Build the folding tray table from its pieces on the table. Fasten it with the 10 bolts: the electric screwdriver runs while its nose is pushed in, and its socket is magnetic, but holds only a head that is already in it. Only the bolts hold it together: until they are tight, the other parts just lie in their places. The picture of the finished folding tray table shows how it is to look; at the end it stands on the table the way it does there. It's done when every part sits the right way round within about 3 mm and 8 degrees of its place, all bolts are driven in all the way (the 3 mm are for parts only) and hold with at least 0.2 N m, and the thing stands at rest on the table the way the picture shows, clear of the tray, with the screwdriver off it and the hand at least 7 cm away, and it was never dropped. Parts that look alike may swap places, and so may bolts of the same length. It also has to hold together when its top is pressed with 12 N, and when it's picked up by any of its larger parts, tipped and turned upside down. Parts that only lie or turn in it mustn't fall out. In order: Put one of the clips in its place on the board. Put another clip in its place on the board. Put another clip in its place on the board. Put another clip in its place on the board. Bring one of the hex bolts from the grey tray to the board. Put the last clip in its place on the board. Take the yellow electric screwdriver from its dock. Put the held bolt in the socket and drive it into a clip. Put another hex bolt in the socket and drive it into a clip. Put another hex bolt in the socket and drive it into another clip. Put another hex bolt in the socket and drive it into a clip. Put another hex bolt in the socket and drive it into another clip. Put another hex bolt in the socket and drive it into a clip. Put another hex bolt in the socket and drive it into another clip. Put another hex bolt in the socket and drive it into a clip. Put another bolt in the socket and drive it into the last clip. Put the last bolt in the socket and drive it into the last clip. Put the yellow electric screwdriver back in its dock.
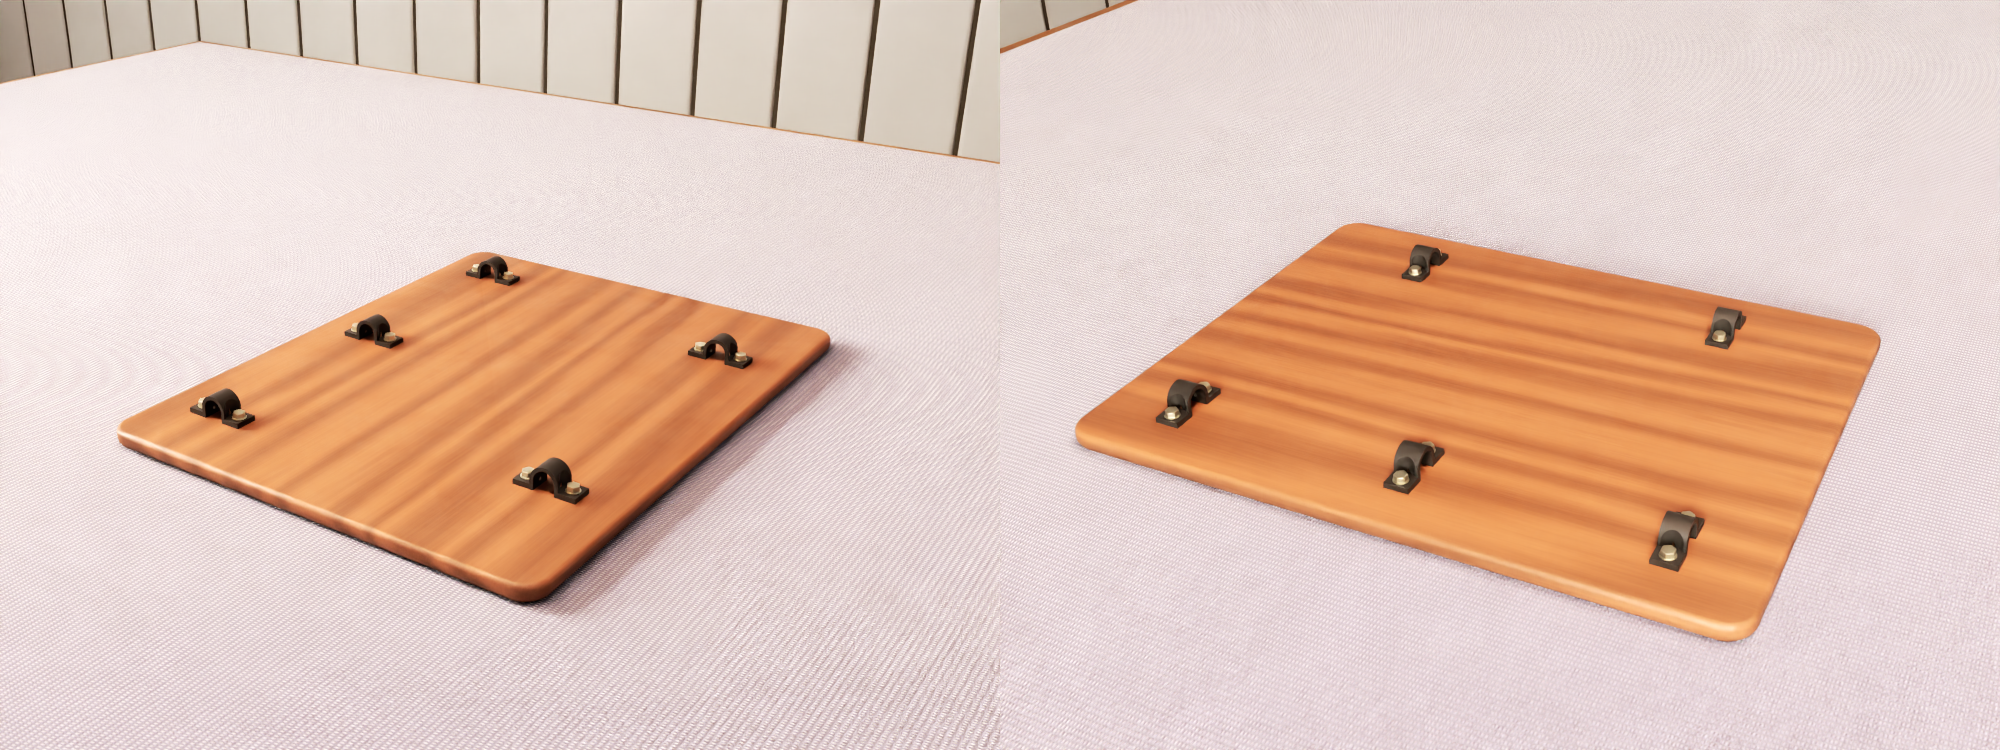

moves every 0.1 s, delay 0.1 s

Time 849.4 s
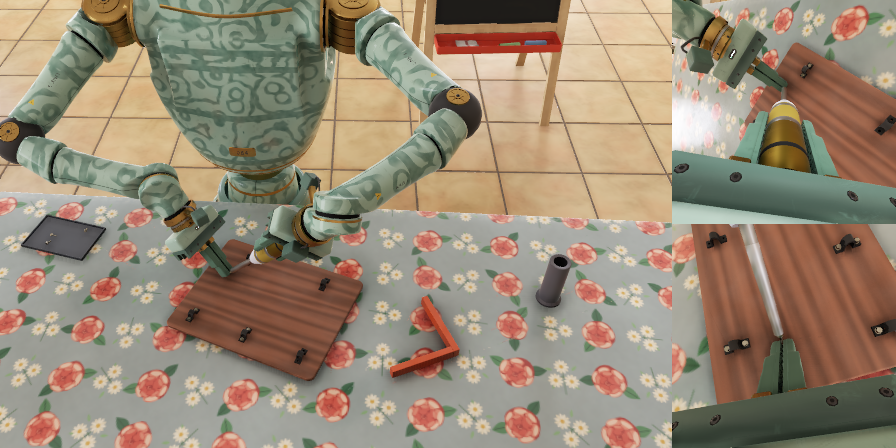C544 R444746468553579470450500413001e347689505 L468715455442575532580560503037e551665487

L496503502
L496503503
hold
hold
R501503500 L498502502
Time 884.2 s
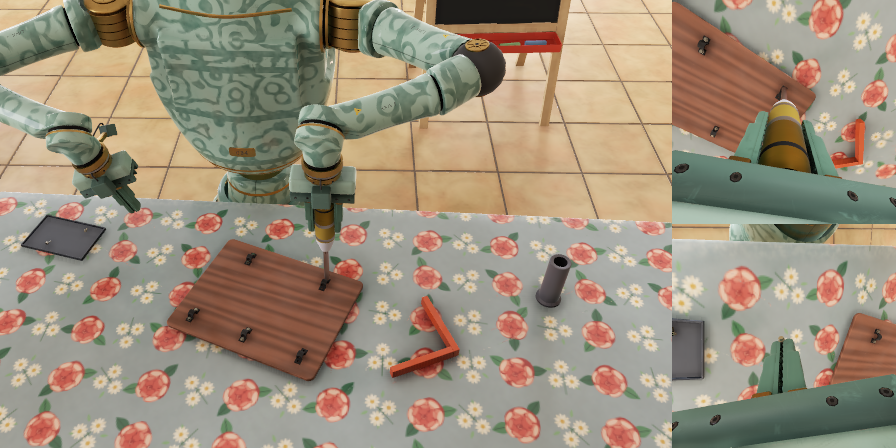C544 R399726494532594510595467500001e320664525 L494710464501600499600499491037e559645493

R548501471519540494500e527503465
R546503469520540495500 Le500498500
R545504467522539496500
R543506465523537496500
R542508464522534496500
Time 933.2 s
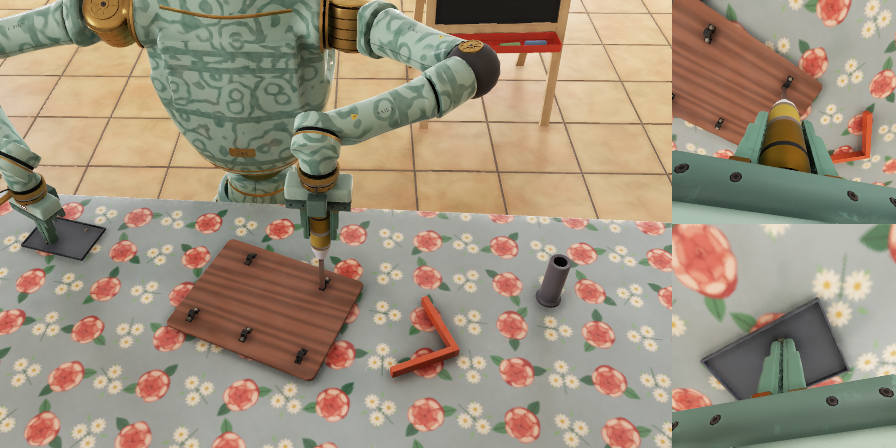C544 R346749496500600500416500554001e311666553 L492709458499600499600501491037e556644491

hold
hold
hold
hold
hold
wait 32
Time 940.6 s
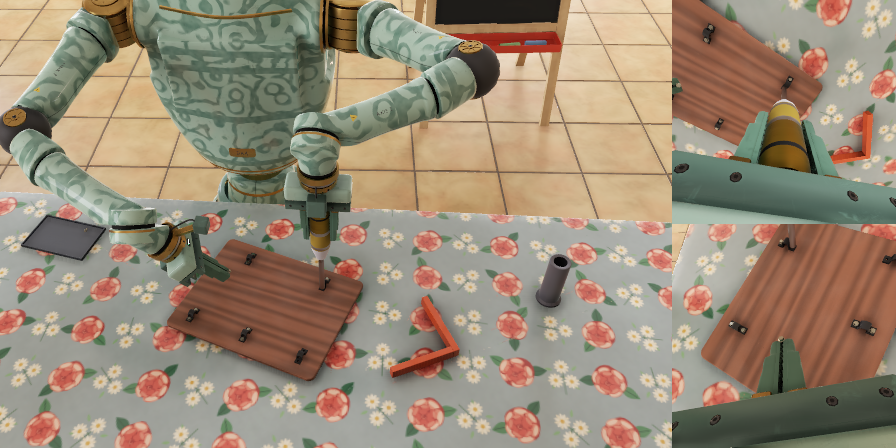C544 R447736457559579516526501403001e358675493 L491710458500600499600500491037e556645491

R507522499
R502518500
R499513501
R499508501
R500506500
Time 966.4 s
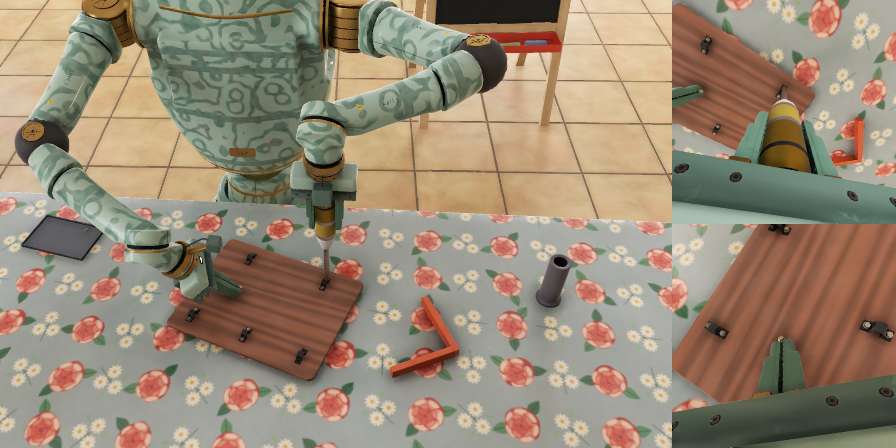C544 R450746456559579516526500403001e364682493 L494708464500600499600500491037e559644494

L500500501
L500501500
L500501500
L500501500
L500503500
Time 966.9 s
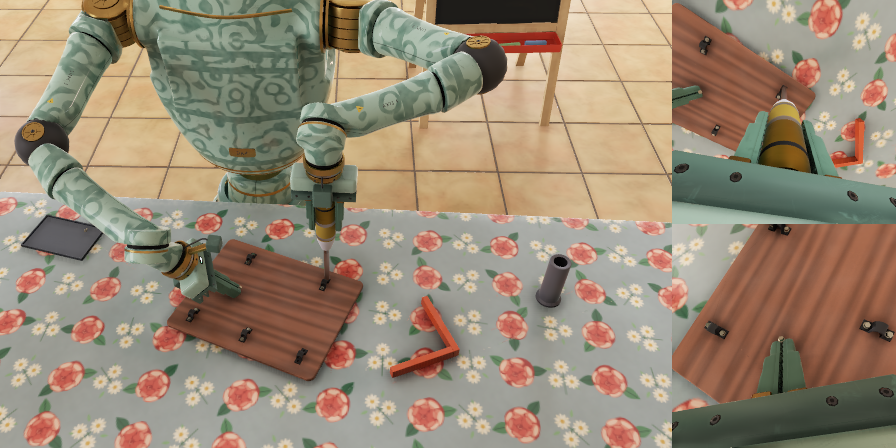C544 R450746456559579516526500403001e364682493 L494709464500600499600500491037e559644494

L500505500
L500505500
L500504501
L500504501
hold
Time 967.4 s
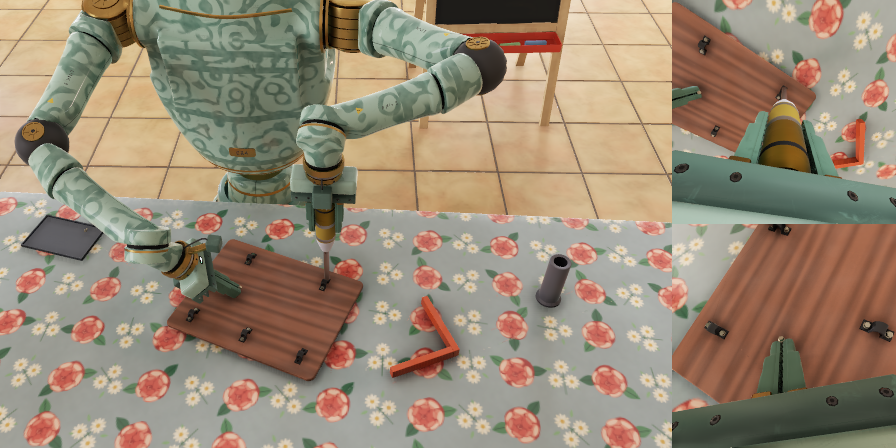C544 R450746456559579515526500403001e364682493 L494710464500600499600500491037e559645494

hold
hold
hold
hold
hold
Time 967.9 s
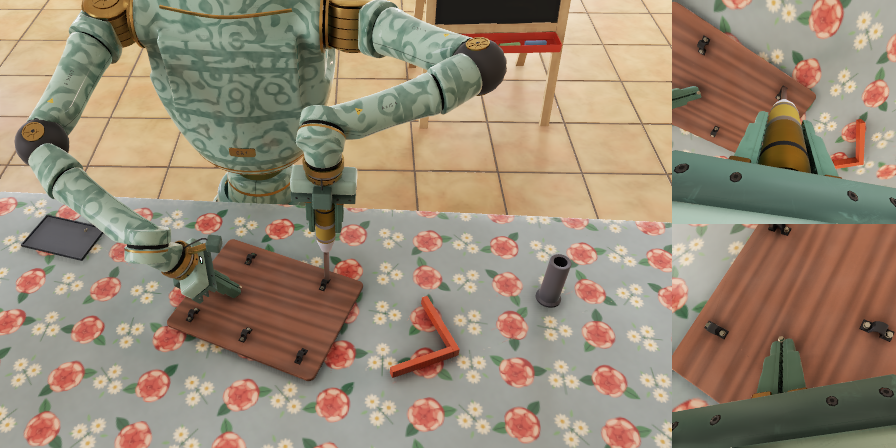C544 R450746456559579515526500403001e364682493 L494711464500600499600500491037e559645494

hold
hold
L500503500
hold
hold
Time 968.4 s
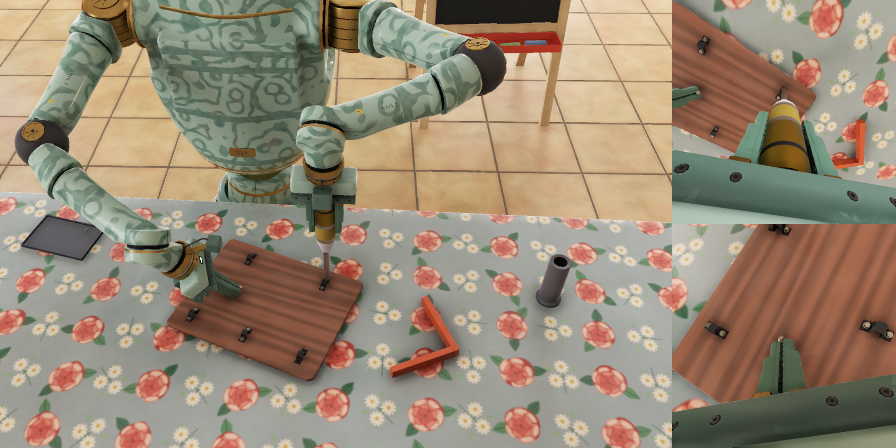C544 R450746456559579515526500403001e364682493 L494711464500600499600500491037e559645494

hold
hold
L500503500
hold
hold
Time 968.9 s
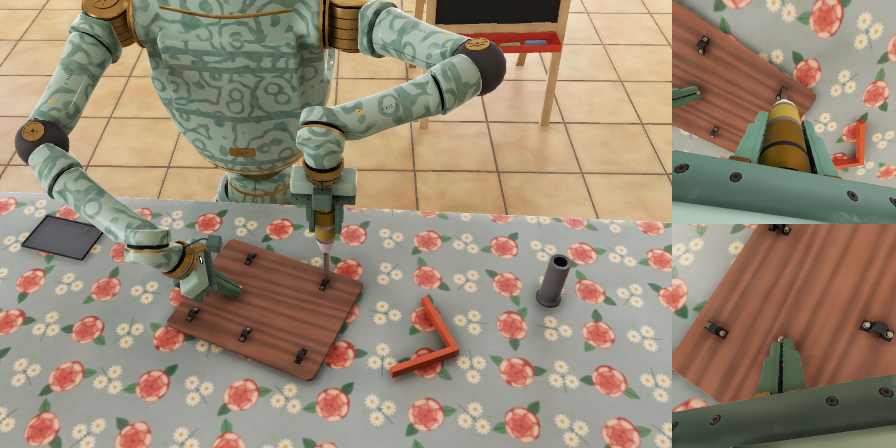C544 R450746456559579515526500403001e364682493 L494711464500600499600500491037e559645494

hold
hold
hold
hold
hold
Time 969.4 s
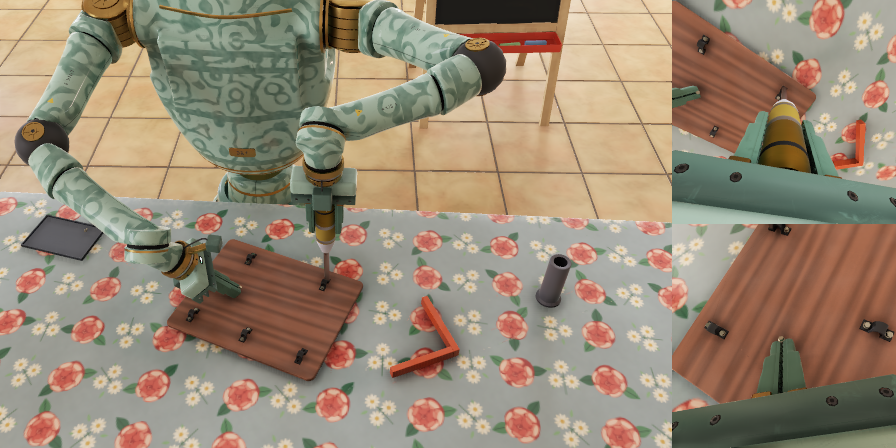C544 R450746456559579515526500403001e364682493 L494711464500600499600500491037e559645494

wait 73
L500501501
L500499500
L500496500
L500492499
L499487497500500502500
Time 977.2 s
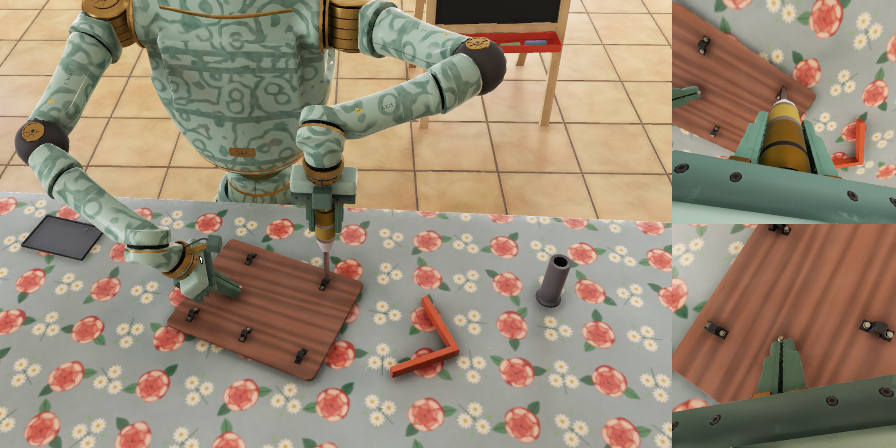C544 R450746456559579515526500403001e364682493 L494710464500600499600500491037e559645494

L497483492499500505500
L493486482497500511500
L489490473495500517500
L485496471493500522500
L482501476492500525500
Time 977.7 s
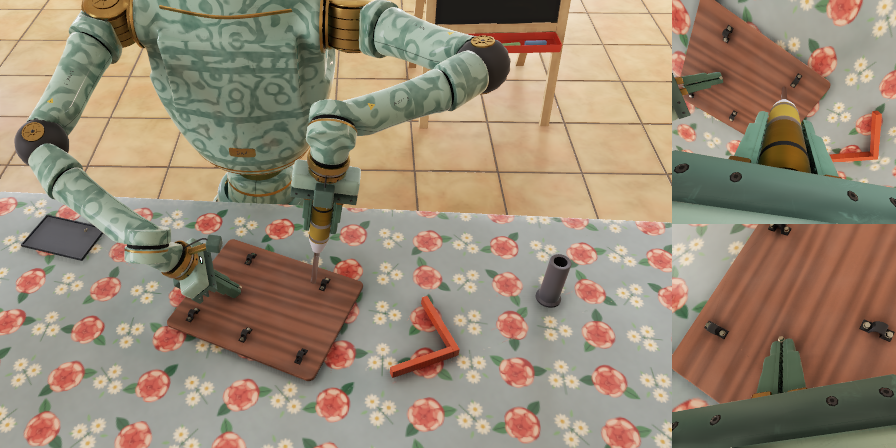C544 R450746456559579516526500403001e364682493 L491704457484599496598515491037e562646496

L482506493492500527500
L484509511492499526500
L487510525493499523500
L489510531495500518500
L489512526497501511500
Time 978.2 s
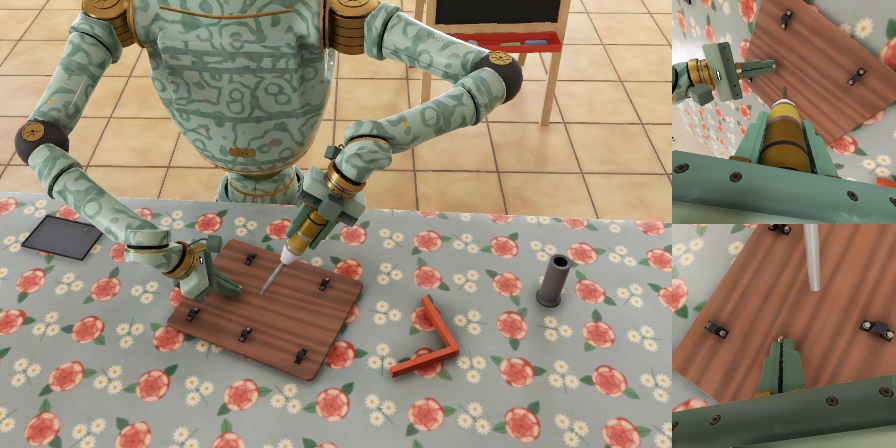C544 R450746456559579516526500403001e364682493 L482708454446583484584552487037e572659507

L489512517499501505500
L490511508500500502500
L492508503
L496505501
R499502501
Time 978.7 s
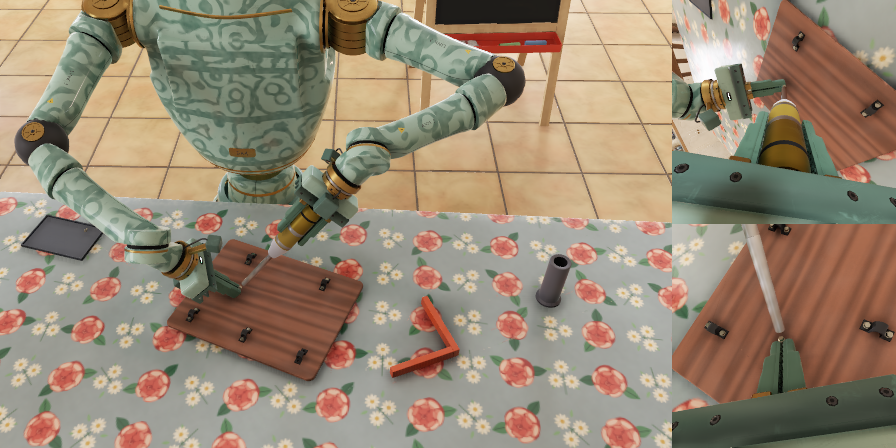C544 R450746456559579516526500403001e364682493 L477715463435574481576563485037e574663511

hold
hold
hold
hold
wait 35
L498499500
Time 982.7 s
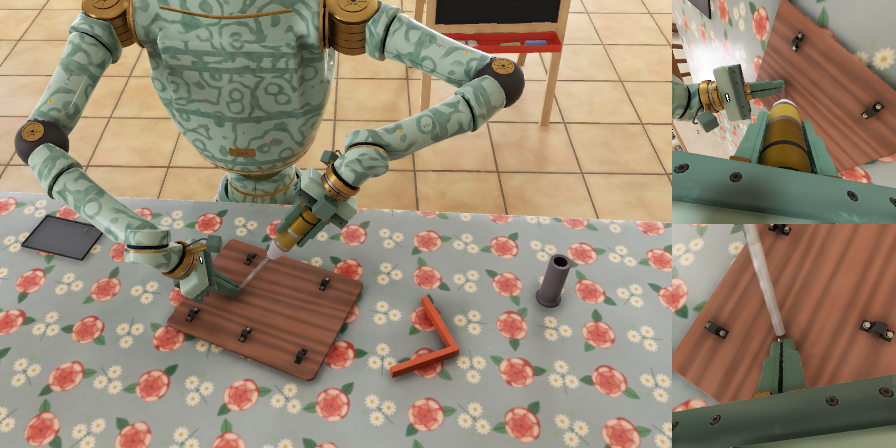C544 R450746456559579515526500403001e364682493 L477715463435574481576563485037e574664510

L497499501
L498500501
L499500501
hold
L500499500
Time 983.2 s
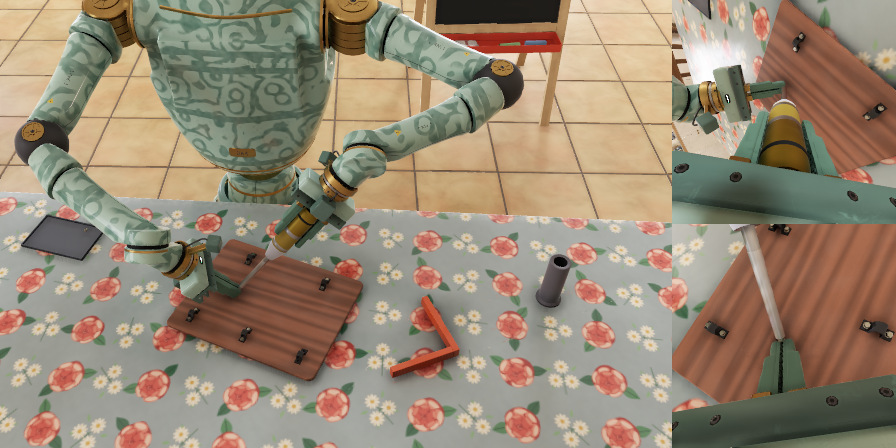C544 R450746456559579515526500403001e364682493 L476716463435574481576563485037e573664510

L500499500
hold
L499500501
hold
L499500500
L498500500
L497501500
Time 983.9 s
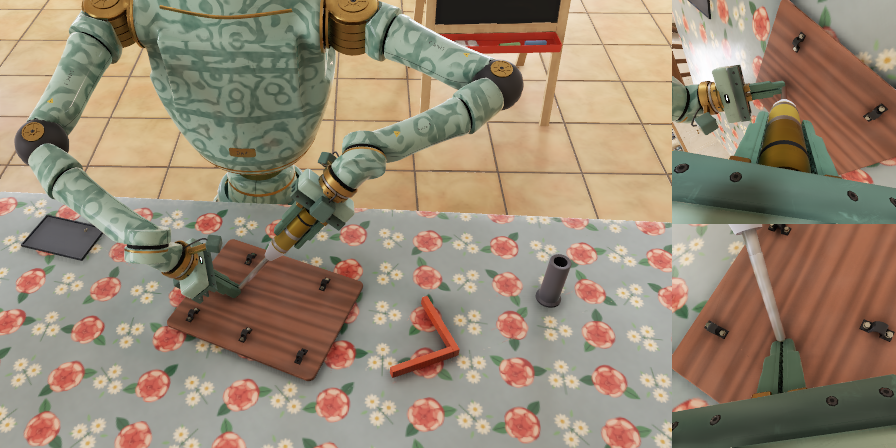C544 R450746456559579515526500403001e364682493 L475716463435574481576563485037e573664509

L497502500
L497502500
L497502500
hold
L498501500
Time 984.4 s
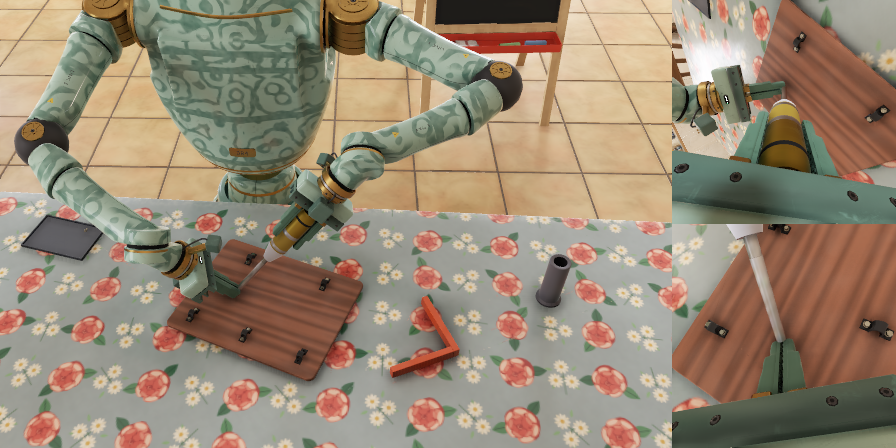C544 R450746456559579515526500403001e364681493 L475717463435573481576563485037e573665509

L498501500
L498502500
hold
R501502501 L497502499
L498501500
L499500500
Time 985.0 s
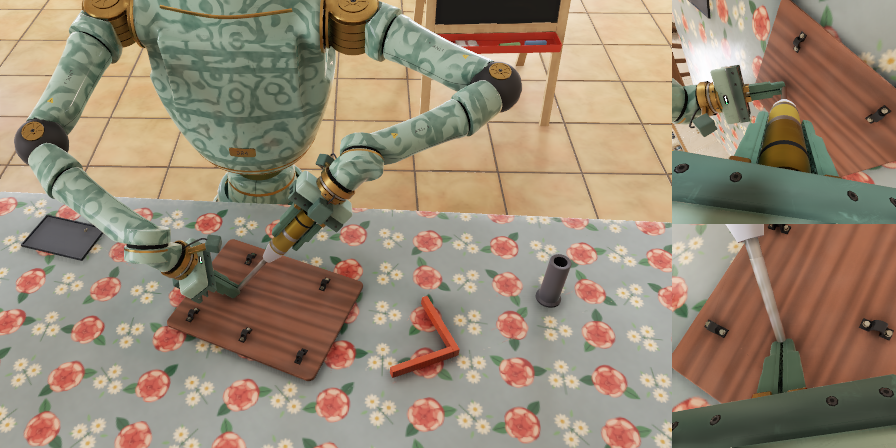C544 R449746456559579515526500403001e364681493 L474717463435574481576563485037e572665509

L500499500
L500499500
L500499500
hold
hold
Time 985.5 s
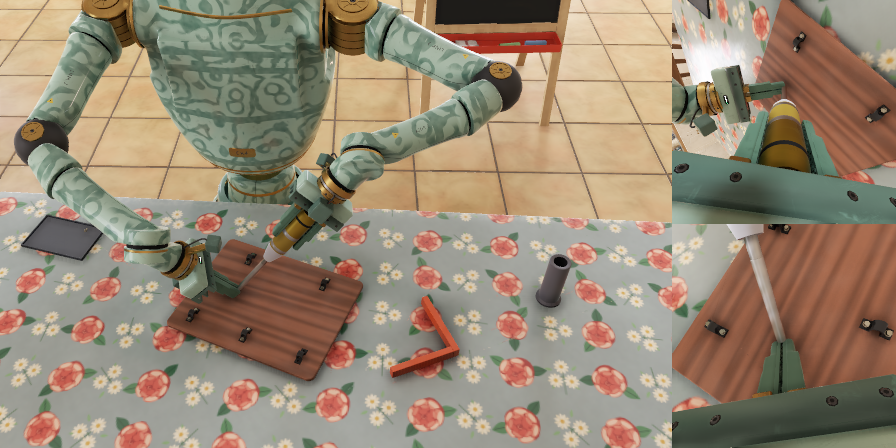C544 R449746456559579515526500403001e364681493 L475717463435574481576563485037e573665509

hold
hold
hold
hold
hold
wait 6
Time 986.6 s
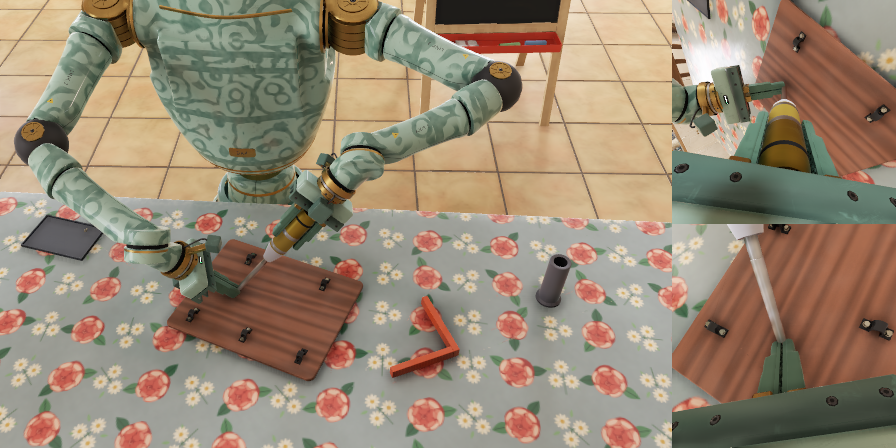C544 R449746456559579515526500403001e364681493 L475717463435574481576563485037e573665509

hold
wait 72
R500501501
R500499501
R500498501
R500498501500500500515
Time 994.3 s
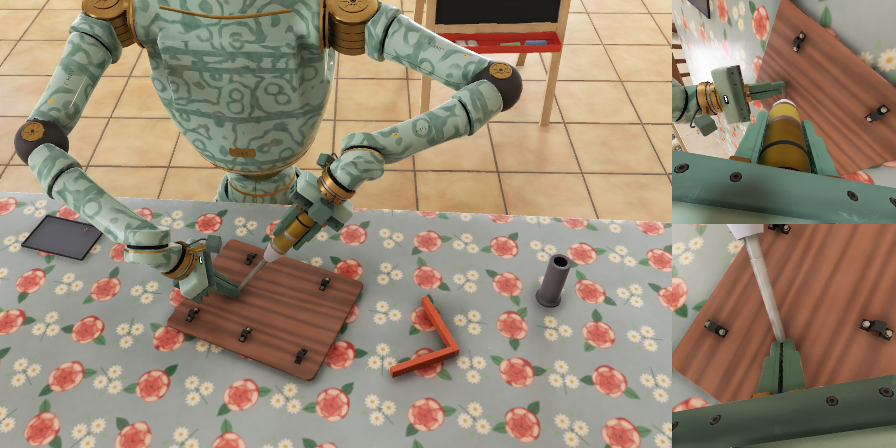C544 R450746456559579516526500403001e364681493 L475717463435574481576563485037e573665509

R501498501500500499507 L500499501
R500499501
R500499501500500500500 L500499501
hold
R499498501 L500498501
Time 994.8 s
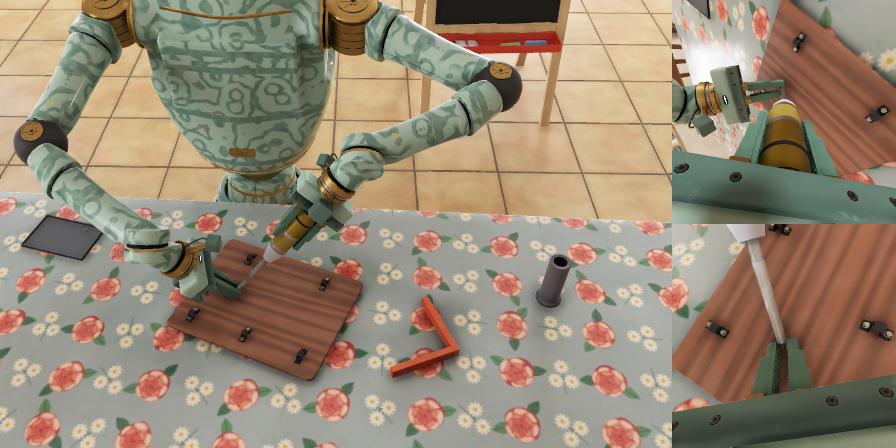C544 R450746456559579515526500403010e364681493 L475717463435574481576563485037e573665509

R498496500 L501497501
R494492499500500500503 L502496501
R490488498499500500500 L505494500500500499500
R486483500498497500497 L509488497501500497500e501489500
R483480503496492499500 L511483490502500493500
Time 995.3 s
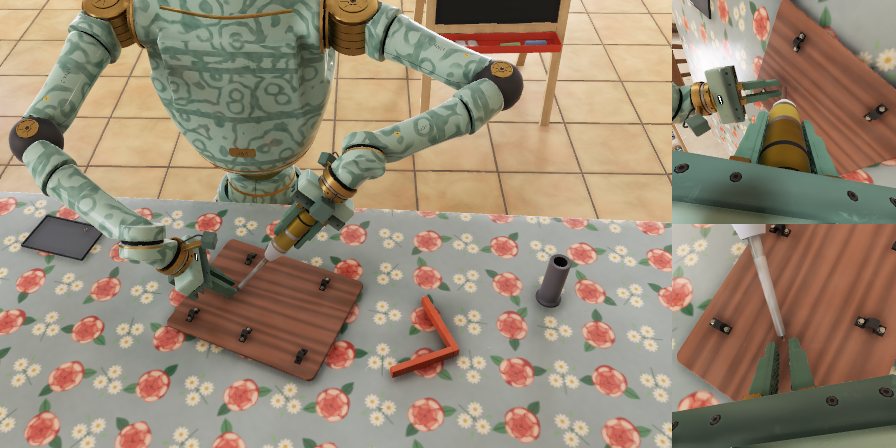C544 R447743456559579515526499403013e362679493 L476716463435574481576563485037e573664510

R479481507491485499500 L512480476504500487500
R476485510485477499500 L510479464505500481500
R474489513481469498500 L507478456506500477500
R472492516480464498500 L506479453506500475500
R472493517480463498500 L505481451506500475500
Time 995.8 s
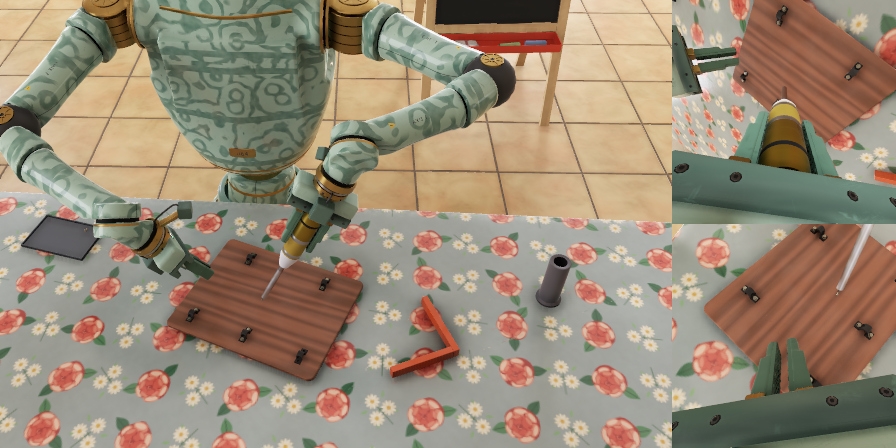C544 R436734460555582517556479420009e351676496 L481706449458590489590541489037e564654497

R472494517480462497500 L504485452506500476500
R473495517481461497500 L503493456504499480500
R473496517482461497500 L502501464502500484500
R473496518483461497500 L502508477501500490500
R472497518483461496500 L501510488
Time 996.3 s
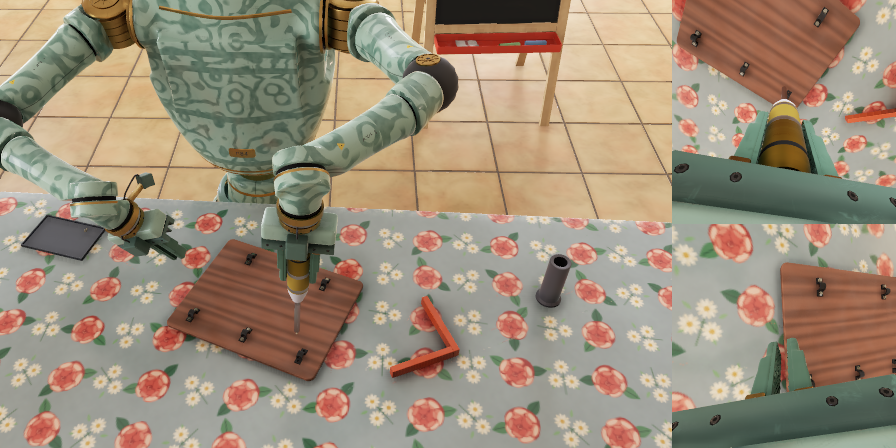C544 R421731469546586521589456485009e341676504 L483702425496600499599504491037e535644479

R472498518484460496500 L501508496500500499500
R472498518485460496500 L500504500
R472498518486460496500
R472499519487459495500
R472500519488459495500
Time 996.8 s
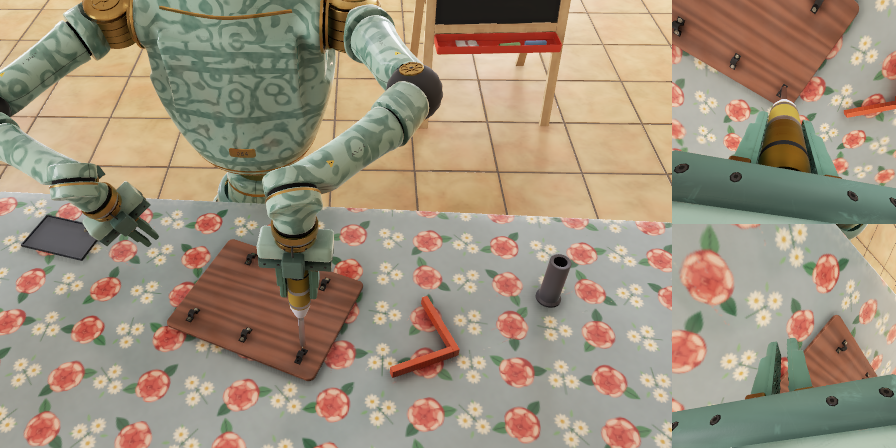C544 R406730478536590524568457559009e331676512 L483706422499600499600501491037e531646478

R472500518488459495500
R472500518489459495500
R472501519490459494500
R472502519491459494500
R472502518492459494500
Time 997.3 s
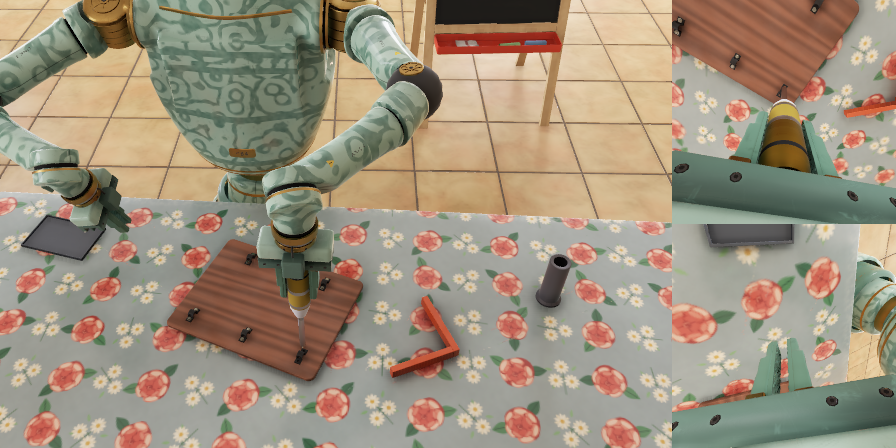C544 R393730486527593526509470595009e324676522 L483706422499600499600501491037e531646478

R472502518493458494500
R473503518494458494500
R473505518494458493500
R473506517495459493500
R473509517496462493500
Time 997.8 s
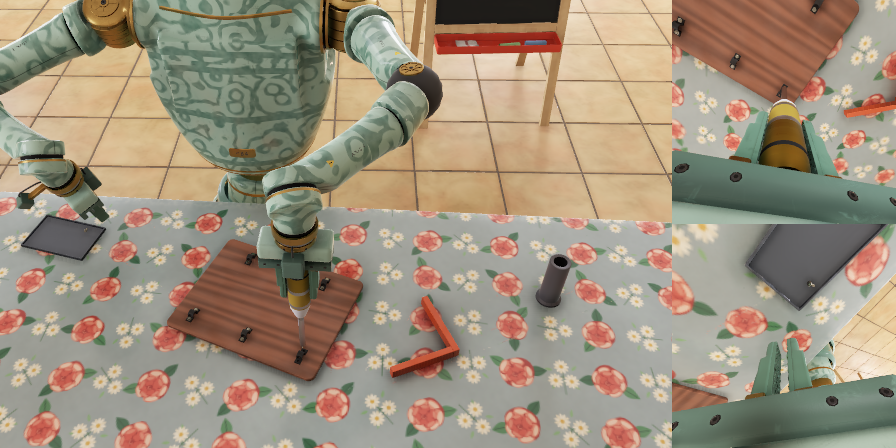C544 R377732497516594530431489571009e318676533 L483706422499600499600501491037e531646478

R476512516497467494500
R480515514498476496500
R485518511499485498500
R491520507500493499500
R495519504
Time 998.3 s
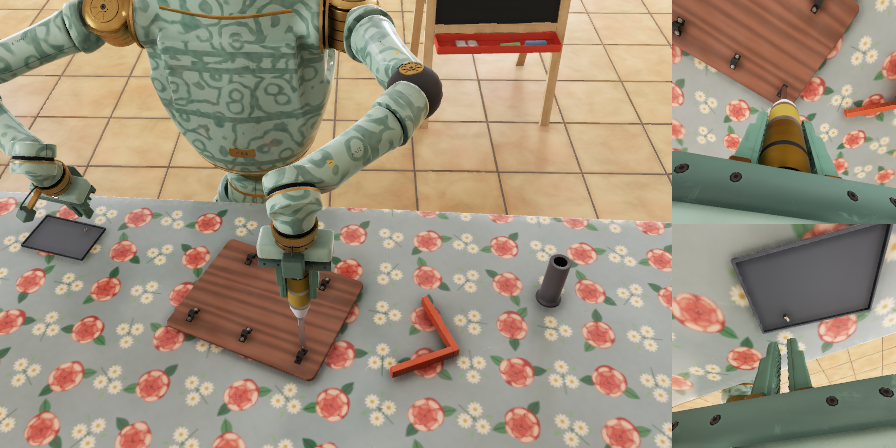C544 R365739505509595531404500527009e315676543 L483706422499600499600501491037e531646478

R498514501
R499508501
R500503501
hold
hold
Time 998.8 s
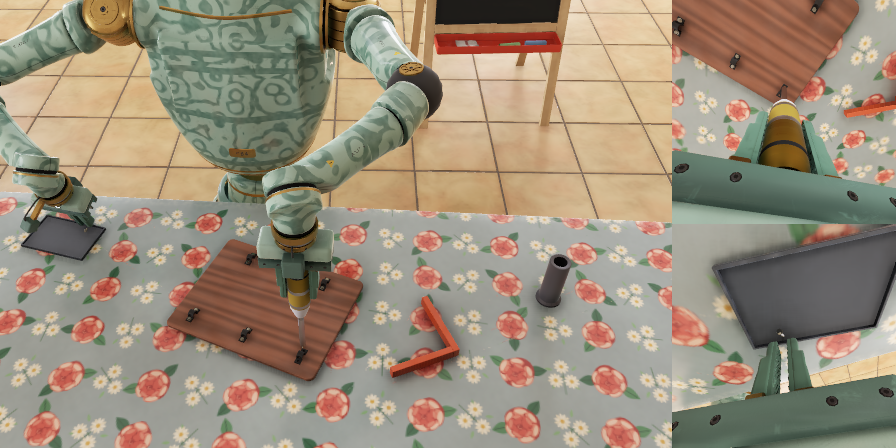C544 R364746505508594532403500525009e315678544 L483706422499600499600501491037e531646478

hold
hold
hold
hold
hold
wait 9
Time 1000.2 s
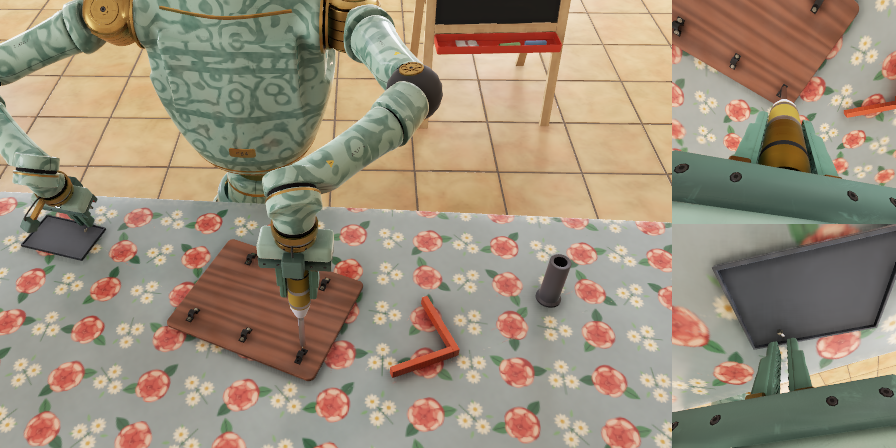C544 R364746505508595531403500526009e315678544 L483706422499600499600501491037e531646478

hold
hold
hold
hold
hold
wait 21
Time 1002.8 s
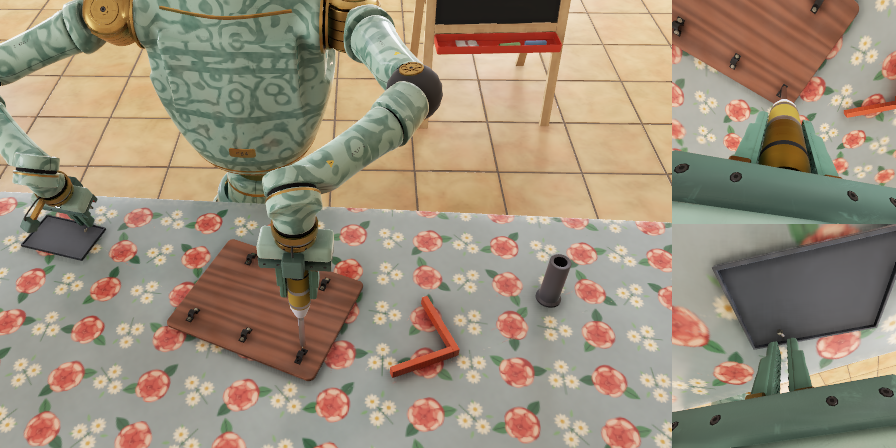C544 R364746505508595532403500526009e315678544 L483706422499600499600501491037e531646478

hold
hold
hold
hold
hold
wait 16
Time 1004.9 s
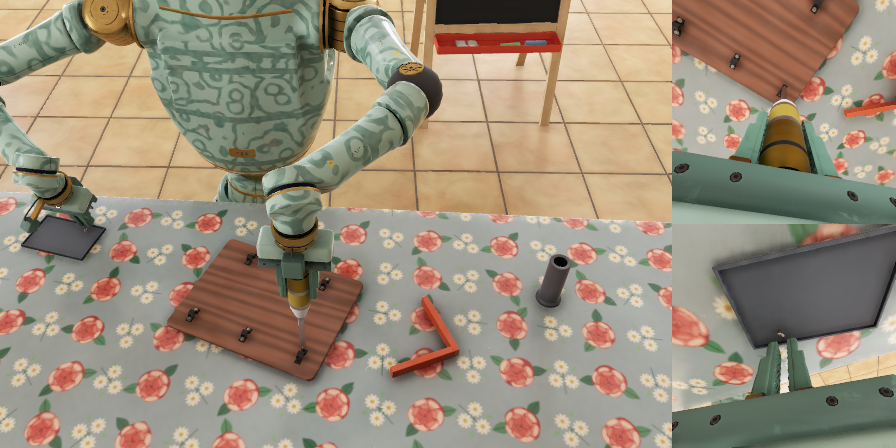C544 R364746505508595532403500526009e315678544 L483706422499600499600501491037e531646478

hold
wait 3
R500501500 L500500500
R499503500500499500500 L500503500
R499504501 L500504501
R500504501 L501502501
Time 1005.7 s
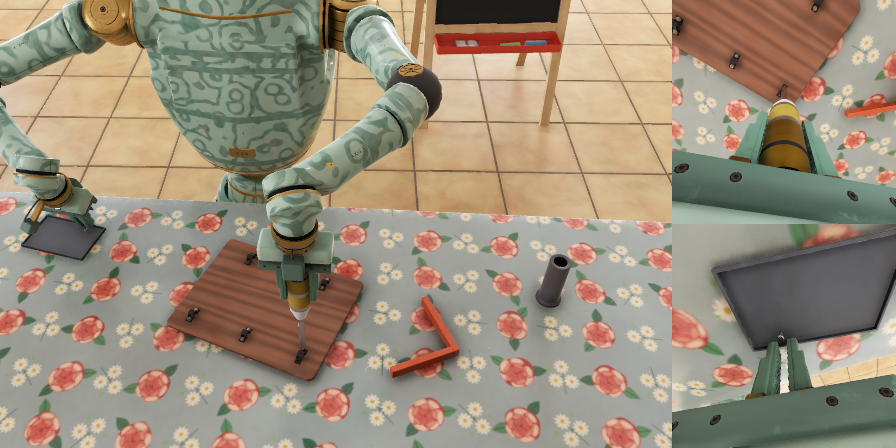C544 R363747505508595532403500525009e316679544 L483707422499600499600501491037e531647478

R500504501 L501500501
R500503500
R500502500 L500499501
hold
hold
L500499500
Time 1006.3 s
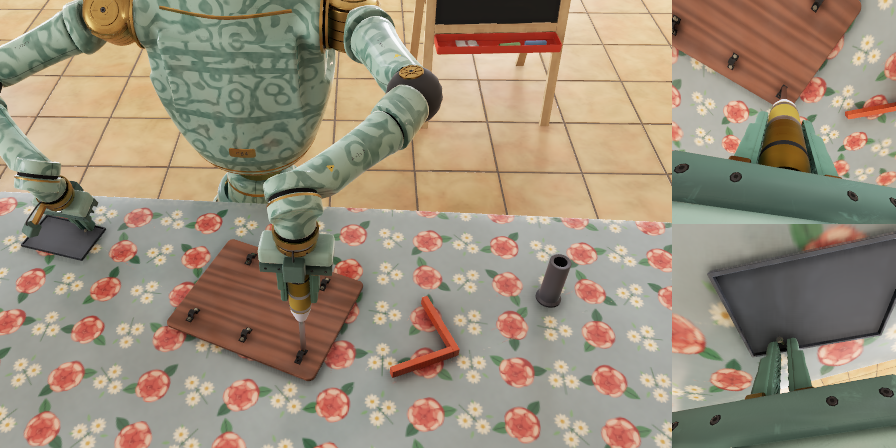C544 R363748505508595532403500525009e316680544 L484708422499600499600501491037e531648478

hold
hold
L500499501
hold
L501499501
L501499501
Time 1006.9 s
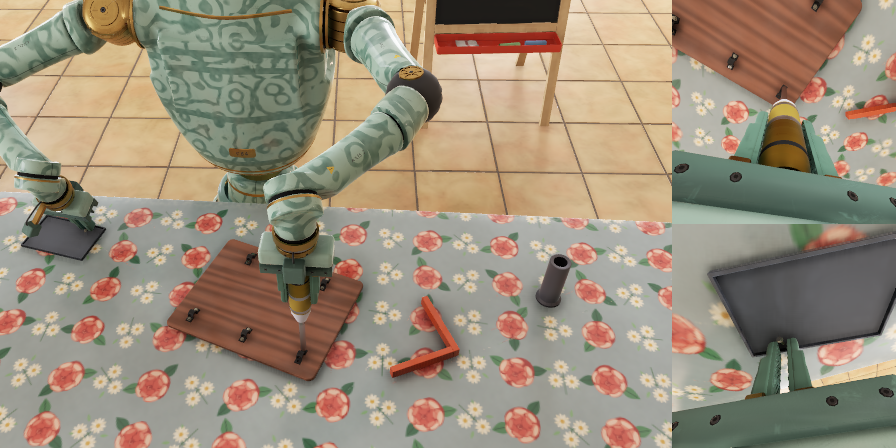C544 R363748505508595532403500525009e316680544 L484709422499600499600501491037e531648478

L500499501
hold
hold
hold
hold
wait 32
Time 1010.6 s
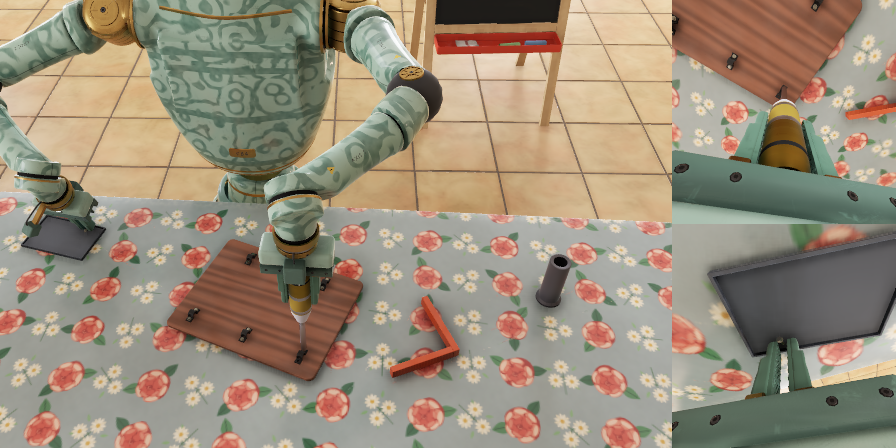C544 R363748505508595532403500525009e316680544 L484709422499600499600501491037e531648478

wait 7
L500499501
R500500501500500500491
L500499501
L500499501
R500500501
hold
